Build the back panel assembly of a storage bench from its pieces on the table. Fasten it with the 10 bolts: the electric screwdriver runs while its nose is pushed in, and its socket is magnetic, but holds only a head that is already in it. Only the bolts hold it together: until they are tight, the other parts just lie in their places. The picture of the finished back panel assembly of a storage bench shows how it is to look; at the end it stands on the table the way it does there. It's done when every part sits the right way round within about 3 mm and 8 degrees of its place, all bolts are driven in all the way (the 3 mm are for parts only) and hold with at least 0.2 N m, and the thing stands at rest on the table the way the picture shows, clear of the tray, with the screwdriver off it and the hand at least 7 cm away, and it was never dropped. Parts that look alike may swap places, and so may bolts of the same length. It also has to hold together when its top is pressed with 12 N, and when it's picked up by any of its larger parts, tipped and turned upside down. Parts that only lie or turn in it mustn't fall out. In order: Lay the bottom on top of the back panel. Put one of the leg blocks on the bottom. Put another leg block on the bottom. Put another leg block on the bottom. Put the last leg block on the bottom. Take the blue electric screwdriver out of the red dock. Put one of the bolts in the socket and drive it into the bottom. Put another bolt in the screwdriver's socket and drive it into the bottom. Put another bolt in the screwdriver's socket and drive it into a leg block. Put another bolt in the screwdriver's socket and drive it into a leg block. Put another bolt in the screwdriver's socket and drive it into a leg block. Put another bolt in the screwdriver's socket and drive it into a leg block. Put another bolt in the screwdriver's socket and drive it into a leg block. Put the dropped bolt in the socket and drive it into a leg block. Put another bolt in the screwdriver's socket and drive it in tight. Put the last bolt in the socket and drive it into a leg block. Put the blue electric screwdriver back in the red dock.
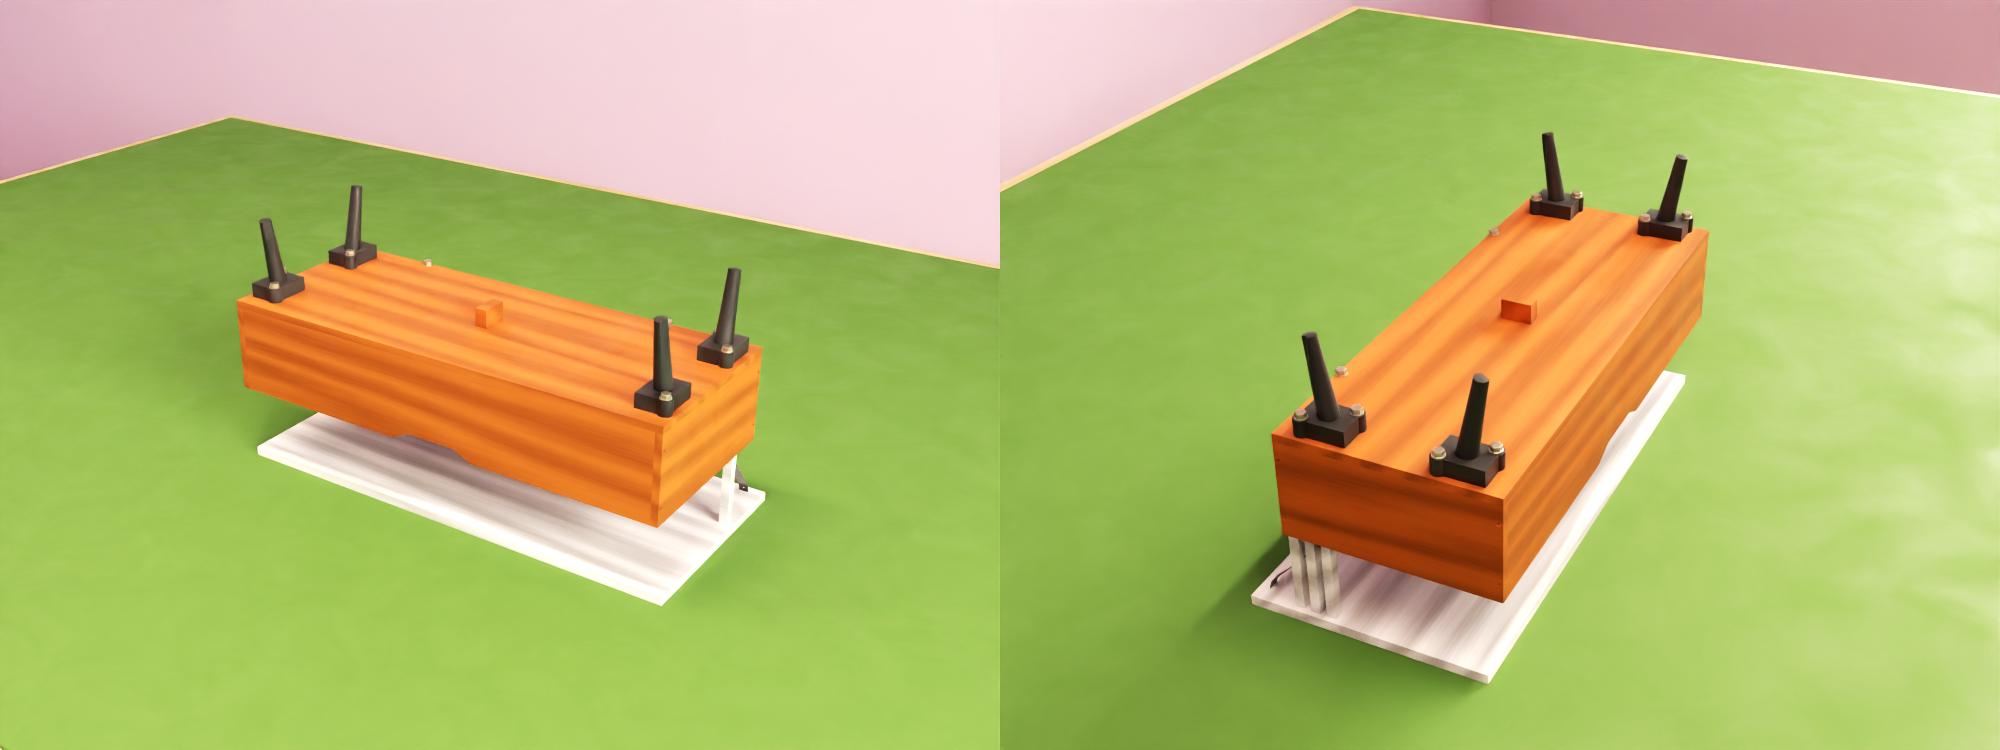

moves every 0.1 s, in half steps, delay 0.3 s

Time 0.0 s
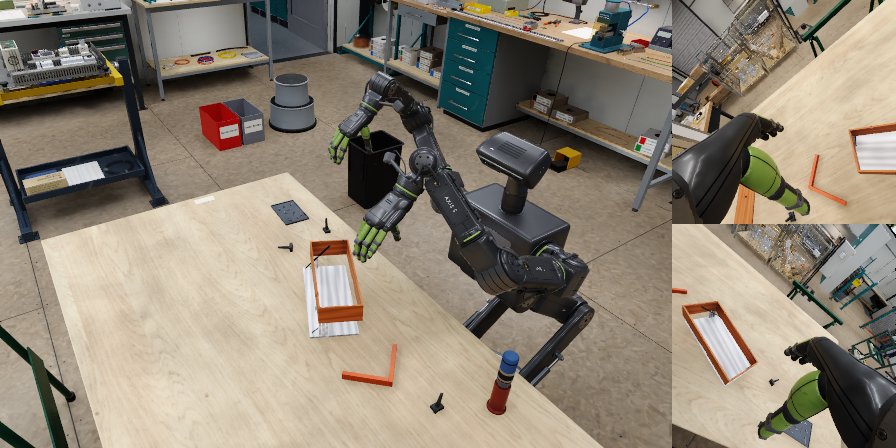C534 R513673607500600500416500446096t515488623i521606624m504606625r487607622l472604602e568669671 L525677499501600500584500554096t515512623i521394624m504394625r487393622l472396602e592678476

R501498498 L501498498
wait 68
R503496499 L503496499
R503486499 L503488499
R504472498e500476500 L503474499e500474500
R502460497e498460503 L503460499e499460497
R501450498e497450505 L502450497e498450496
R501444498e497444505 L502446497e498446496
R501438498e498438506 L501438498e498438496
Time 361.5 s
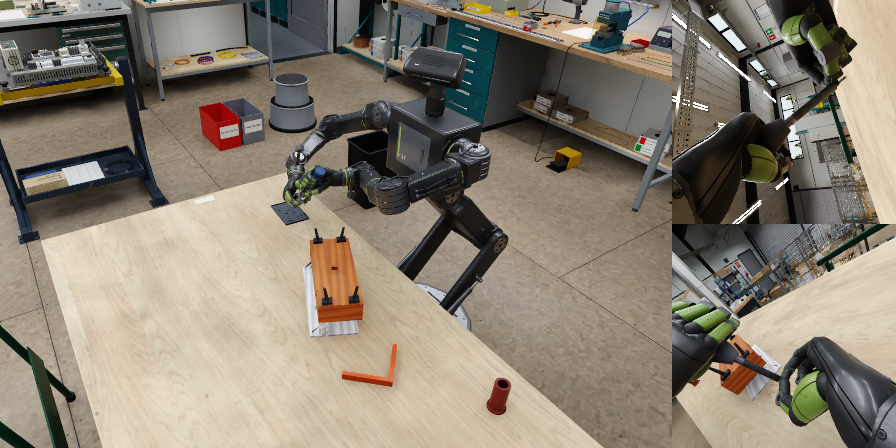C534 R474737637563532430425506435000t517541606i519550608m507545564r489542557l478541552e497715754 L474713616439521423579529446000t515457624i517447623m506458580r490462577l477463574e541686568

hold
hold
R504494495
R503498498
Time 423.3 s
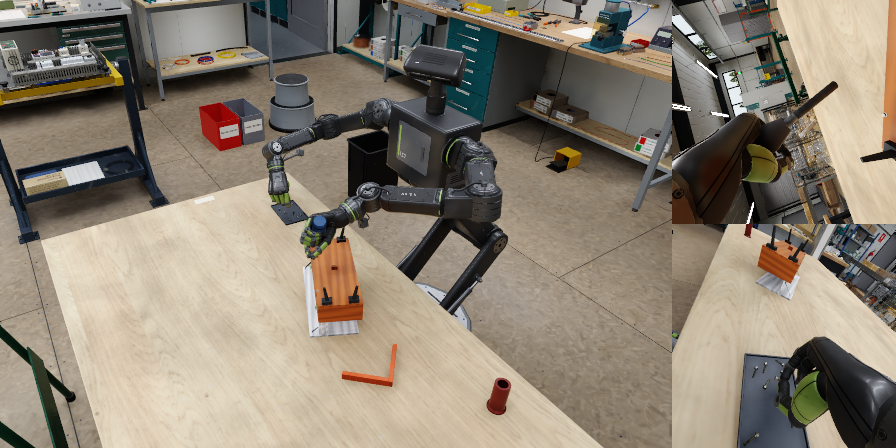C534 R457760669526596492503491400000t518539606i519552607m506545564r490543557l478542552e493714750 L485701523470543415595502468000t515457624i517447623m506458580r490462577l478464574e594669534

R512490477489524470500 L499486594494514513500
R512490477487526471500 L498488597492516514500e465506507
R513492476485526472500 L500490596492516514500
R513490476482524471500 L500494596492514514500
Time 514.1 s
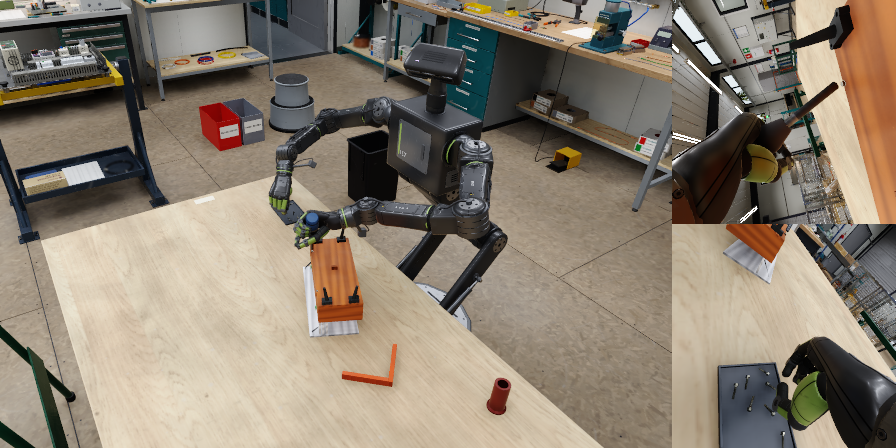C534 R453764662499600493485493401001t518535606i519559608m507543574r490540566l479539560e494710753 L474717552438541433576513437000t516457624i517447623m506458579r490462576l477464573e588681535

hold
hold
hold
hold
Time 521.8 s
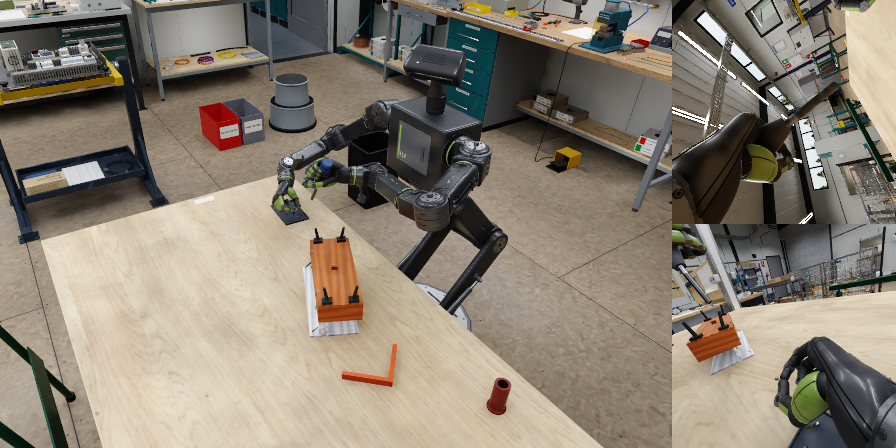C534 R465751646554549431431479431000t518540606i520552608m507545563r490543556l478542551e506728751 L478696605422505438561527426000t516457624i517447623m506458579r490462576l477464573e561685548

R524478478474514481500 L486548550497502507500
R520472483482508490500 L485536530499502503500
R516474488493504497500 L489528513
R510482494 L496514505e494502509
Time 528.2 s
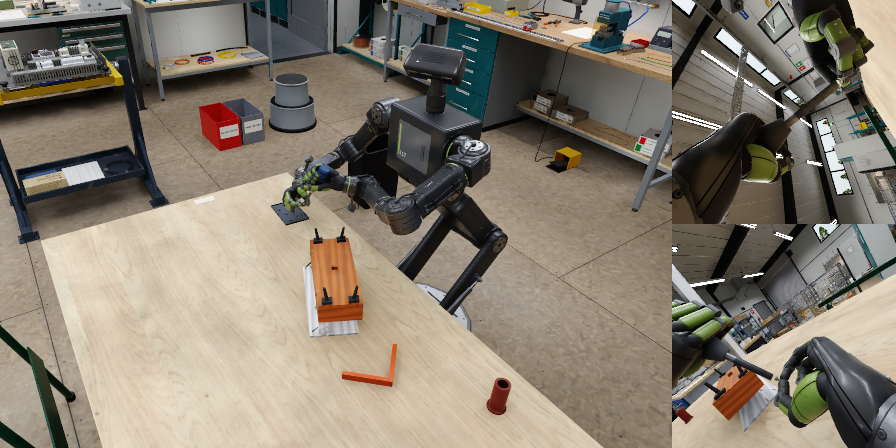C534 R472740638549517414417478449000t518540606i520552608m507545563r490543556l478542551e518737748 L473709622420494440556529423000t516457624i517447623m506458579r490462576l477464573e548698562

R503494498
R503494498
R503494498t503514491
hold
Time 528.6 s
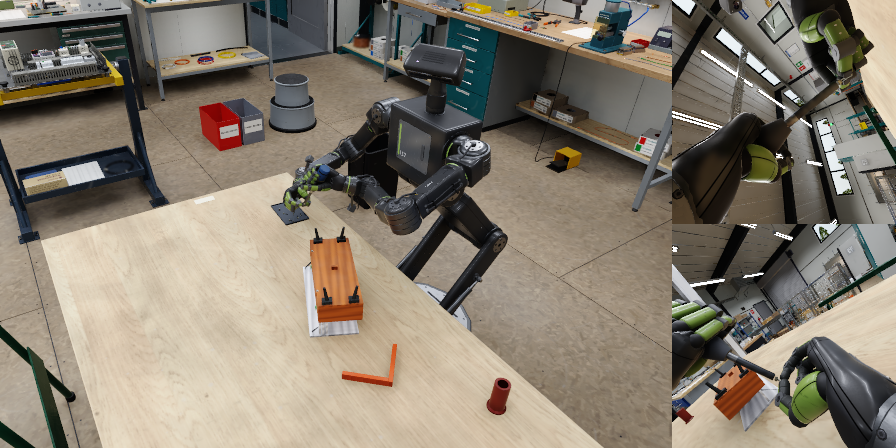C534 R473740638549517414417478449000t517540606i520552608m507545564r490543557l479541552e518737748 L473709622420494440556529423000t516457624i517447623m506458579r490462576l477464573e548698562

R504492500503500501500
R506490499505502501500
R506490499507504500500
R508490498512504500500i503487490
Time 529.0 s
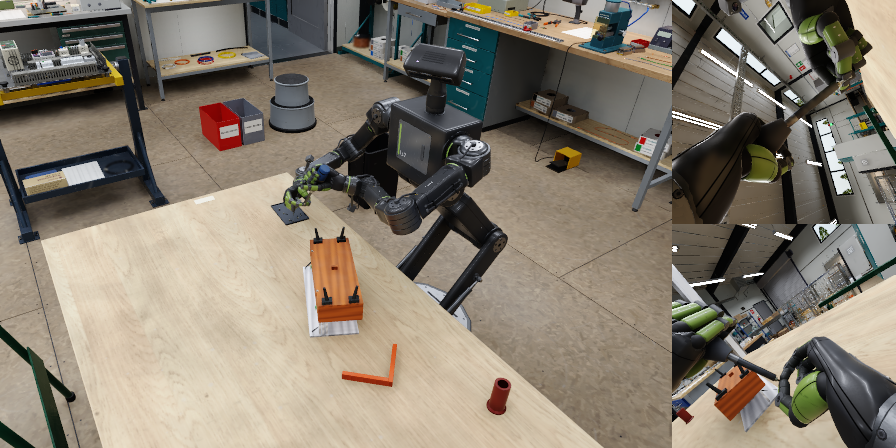C534 R473739637549517414417478449000t517540606i519552609m507545563r490543556l478542551e518737748 L473709622420494440556529423000t516457624i517447623m506458579r490462576l477464573e549698562

R509486495512504500500
R509484495507504500500t504514491
R509484495505502501500
R509484495
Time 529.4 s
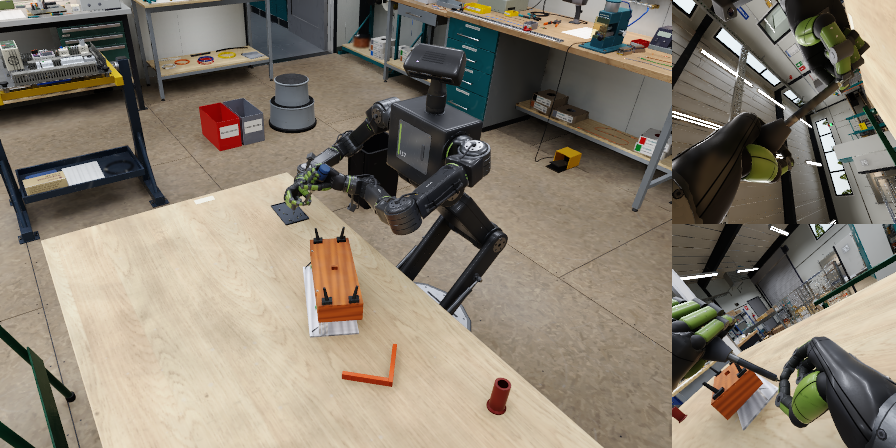C534 R473739637546523414416481449000t517540606i519552609m507545563r490543556l478542551e514732752 L474709622420494440556529423000t516457624i517447623m506458579r490462576l477464573e549698562

R507486496
R510486497498500501500i503487491
hold
R507488496
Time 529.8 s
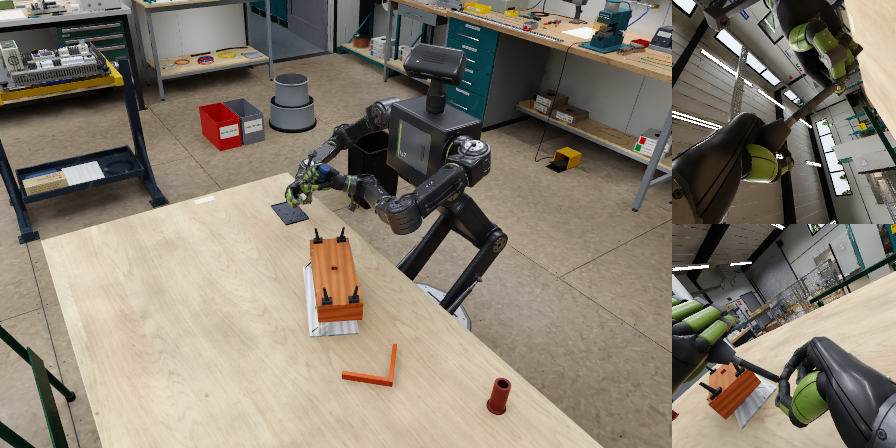C534 R474737637545527415415484450000t517540607i519551608m507545563r490543556l478542551e510726755 L474709622420495440556529422000t516457624i517447623m506458579r490462576l477464573e549698561

hold
hold
hold
hold
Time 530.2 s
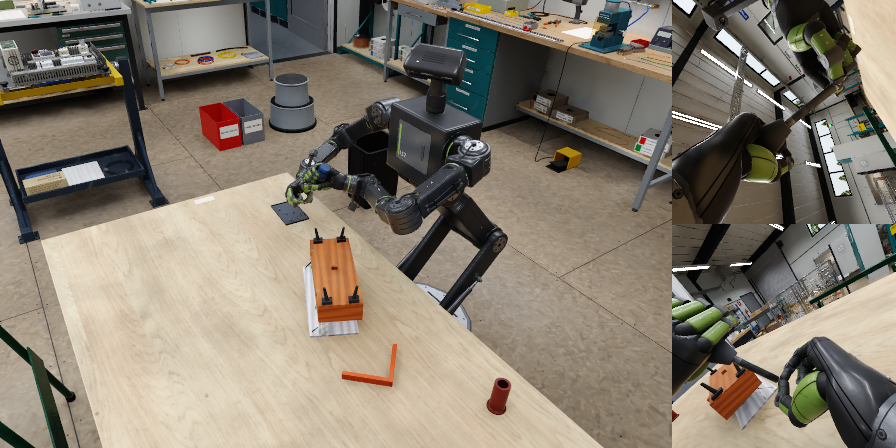C534 R474737637544527415415483450000t518540607i519551608m507545563r490543556l478542551e510726755 L474709622420495440556529422000t516457624i517447623m506458579r490462576l477464573e549697561

R507492496i503488492
Rt502514492i503488492
Rt502514491i503488491
hold
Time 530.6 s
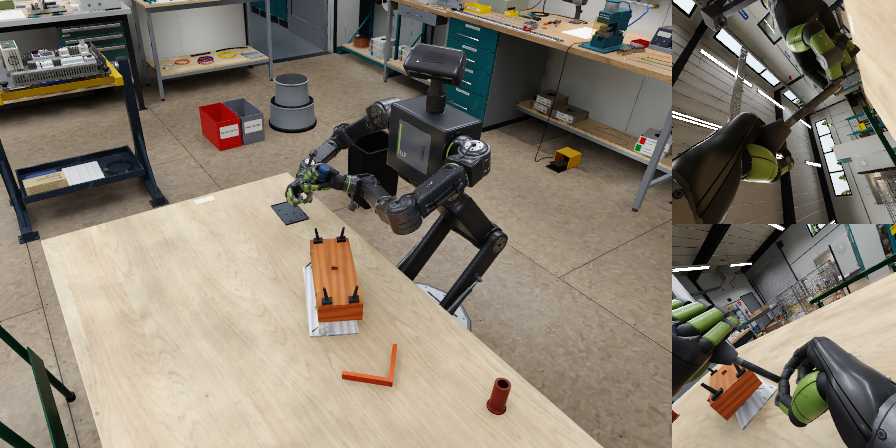C534 R474736637544527414415483450000t518541606i519550607m507545563r490543556l478542551e510726755 L473709622420495440556528423000t516457624i517447623m506458579r490462576l477464573e549697561

R504494495t501511493i502490493
R502496496t501508495i502492495
R502500499t501507496i501493496
R500504500t501506497i501495497
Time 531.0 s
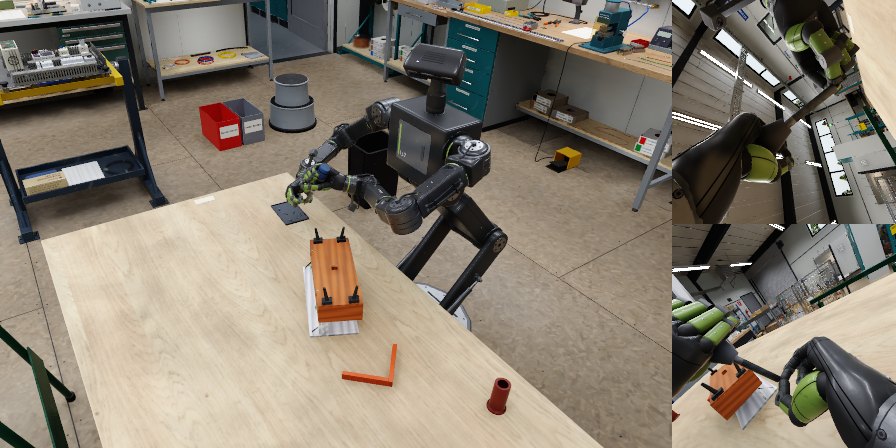C534 R474737637544527415415483450000t517541606i519550607m507545563r490543556l478542551e511726755 L473709622420495440556528422000t516457624i517447623m506458579r490462576l477464573e549697561

R498506501t500505497
R498506501t500504498i499497498
R497510502m500499501r500500501l500500501
R497512502t501503499i500498499m500499502l501500502
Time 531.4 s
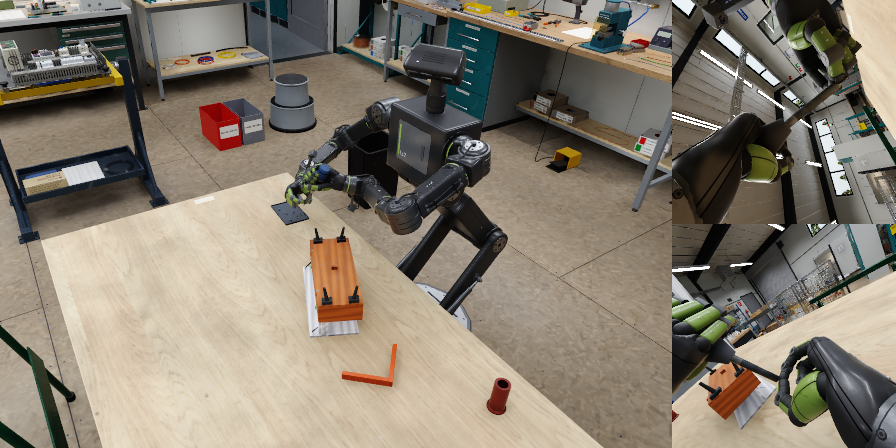C534 R473738637545527415415483450000t518541606i521549607m507545563r490543556l478542551e512727755 L473709622420494440556528422000t516457624i517447623m506458579r490462576l477464573e549698561

R497512502m500499503r500499502l501499502
R498512504i500499499m500500503r500499502l501499502
R499508503t501502499m500500503r500499502l500499502
Rr500500502
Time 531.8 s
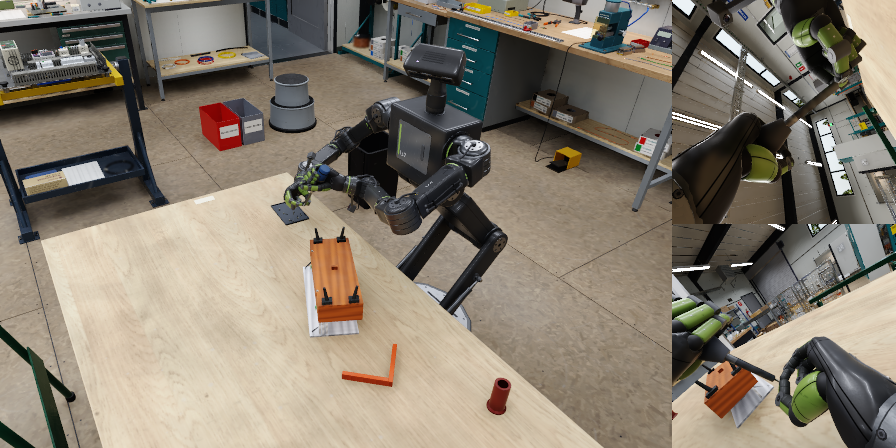C534 R472740638545526415415483450000t517541606i519550607m507545564r490543557l478541552e513729754 L473710622420494440556528422000t516457624i517447623m506458579r490462576l477464573e549698562

hold
hold
hold
hold
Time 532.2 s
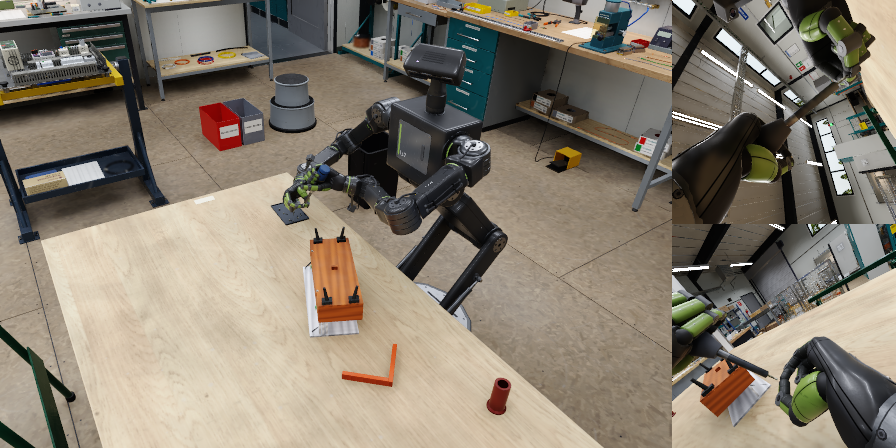C534 R471742638545527415415483450000t517541607i519551608m507544567r490542560l478540554e514731753 L473709622420494440556529423000t516457624i517447623m506458579r490462576l477464573e548698562

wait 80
Rm499500501r500499501l500500501
Rt501499499i500502499m499499503r500500502l500500502
Rt500495500i499507500m500499505r500500502l501498503
Rt500494500i499508500m500500505r500500502l501499503
Rm500499503r500500502l501499503
Rm500500502r500500502l500500502
Rr500500502
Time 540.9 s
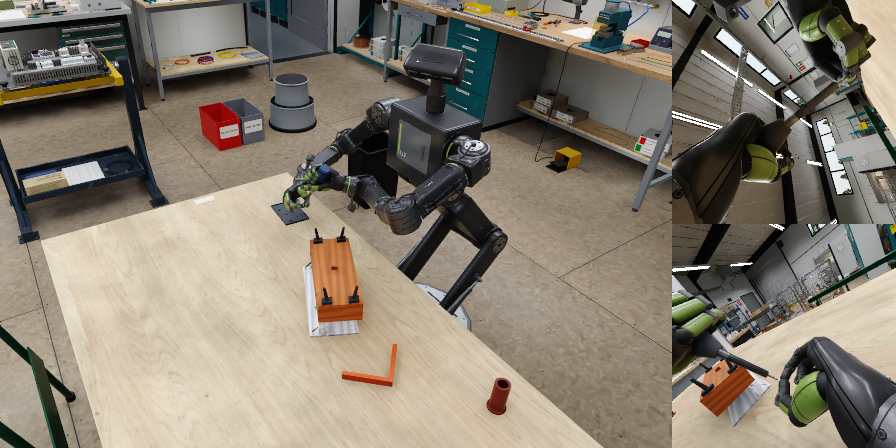C534 R471742638545527415415483450000t517538606i519555607m506543571r490542562l479539557e514731753 L473709622420494440556529423000t516457624i517447623m506458579r490462576l477464573e548698562

Rl500500501
R497496507r500499501 L507488496
R485492518r500499501e498492508 L515470491
R467490530503500501500 L519456474499502494500
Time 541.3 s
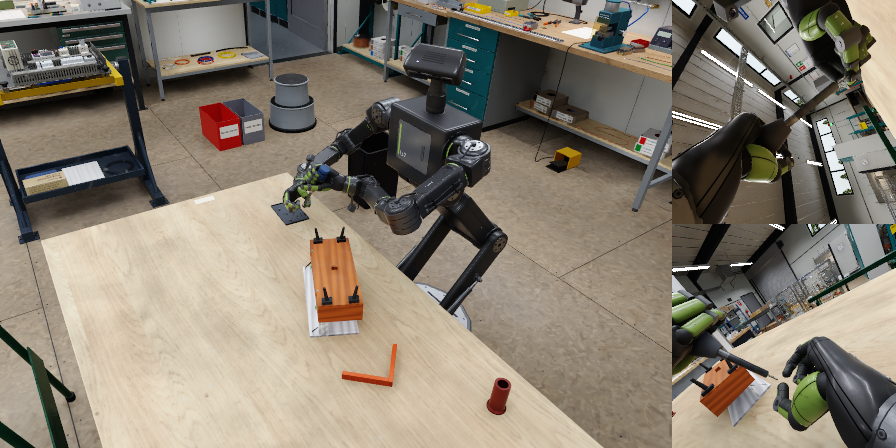C534 R471742638545527415415483450001t517535606i518559607m506543574r490541565l479539559e514731753 L473709622420494440556529423000t516457624i517447623m506458579r490462576l477464573e548698562

R443488537508502505500 L519446451496502486500
R431488540514504508500 L516444430495504480500e552422436
R430490543522506513500e461448517 L509450419492506475500
R435492544528506516500 L506456414488506472500
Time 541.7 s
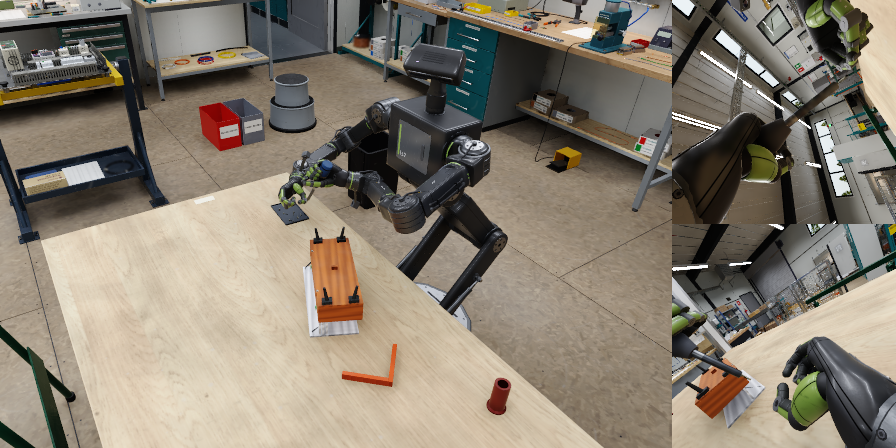C534 R465741644544528415415483450001t517535606i518559607m507543574r490540566l479539560e513729754 L476703618420496441557526422000t516457624i517447623m506458579r490462576l477464573e551694558

R445490540532506518500 L506460414484504474500
R455498537536508518500 L505480415482504474500
R458496539540510520500 L500486416480506475500
R465498538540510520500 L499502426482504478500
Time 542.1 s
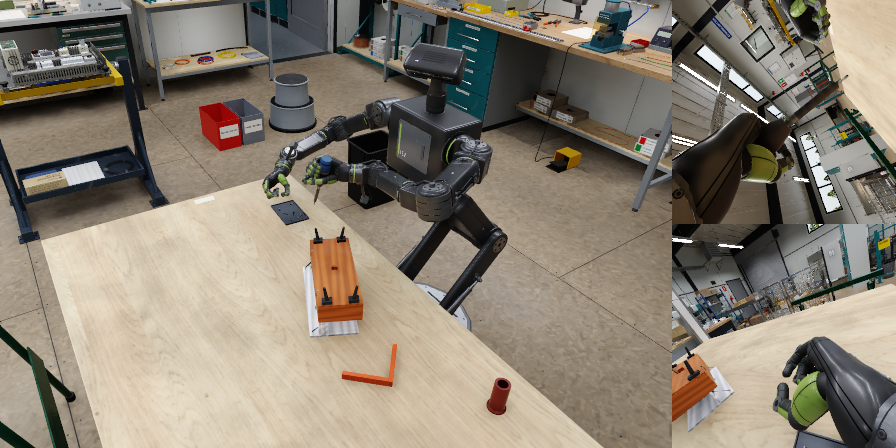C534 R450740653537547420415484451001t517535606i518559607m507543574r490540566l479539560e505718757 L477693600418506443557508418000t516457624i517447623m506458579r490462576l477464573e565675544

R471500534540510520500 L501522448486502485500
R478504532543510521500 L500538469492502491500e511506495
R485508533545510520500 L500542484
R491510531546510519500 L499538494
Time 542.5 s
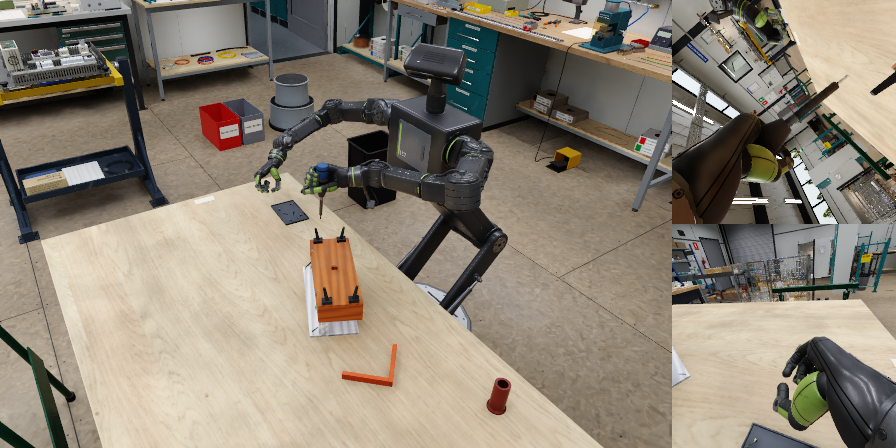C534 R440741662523573436413486452001t517535606i518559607m507543574r490540566l479539560e498701762 L477693584417511445554487417000t516457624i517447623m506458579r490462576l477464573e581663538

R499514529546510519500 L501530497
R508520528546510519500 L502520499500500500500
R521528527544510518500 L502508499
R534534521537508515500 Le497496502
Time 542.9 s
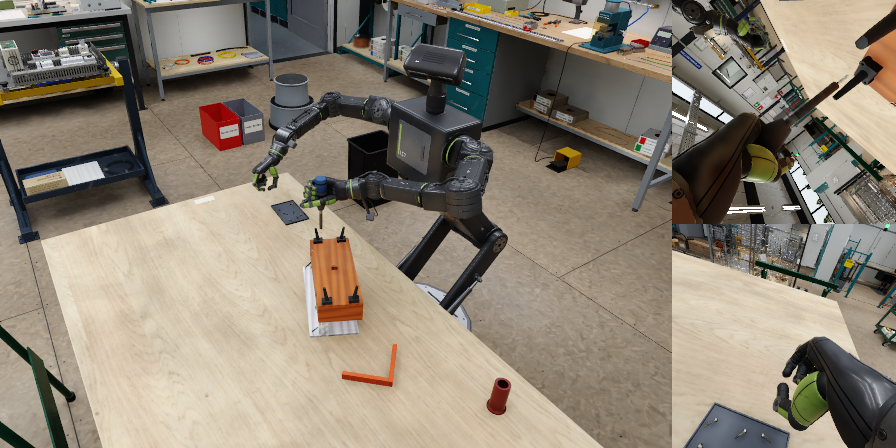C534 R436745671506594468411490455001t517535606i518559607m507543574r490540566l479539560e496694762 L476703580417512445553484417000t516457624i517447623m506458579r490462576l477464573e582669537

R546538514527506509500
R545536508515504505500
R530528503
R516520500503500501500
